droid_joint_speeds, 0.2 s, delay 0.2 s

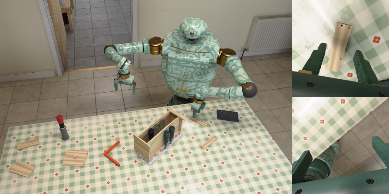R joints 85 71 -64 118 -135 130 -1, 422 -346 245, 0 0 -100, 0 -100 0, 110. L joints 99 32 -121 135 -136 81 -26, 305 125 64, 0 0 -100, -94 34 0, 51. Torso joints 287. Base. Camera 1584 138 1318, -71 -21 -67, -29 96 1

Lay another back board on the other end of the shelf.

[0.00, 0.00, 0.00, 0.00, 0.00, 0.00, 0.00, 0.00, -0.13, 0.09, -0.11, -0.15, -0.12, -0.15, -0.08, 0.54, 0.000, 0.000, 0.000, 0.00]
